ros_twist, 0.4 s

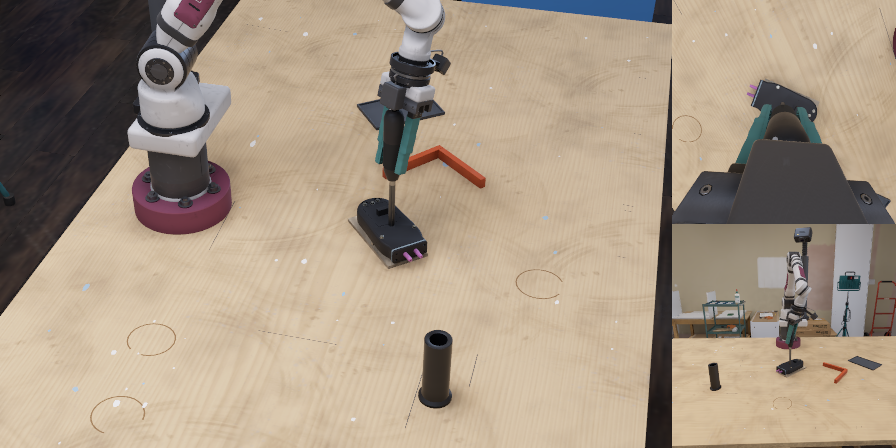R 374 -14 166, -13 -22 -97, -86 51 0, 32. Camera 686 -1460 1160, -21 77 -60, 96 26 -1

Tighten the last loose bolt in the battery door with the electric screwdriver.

twist: {linear: {x: 0.046, y: -0.044, z: 0.007}, angular: {x: 0.35, y: 0.31, z: 0.00}}
gripper: {position: 0.000}
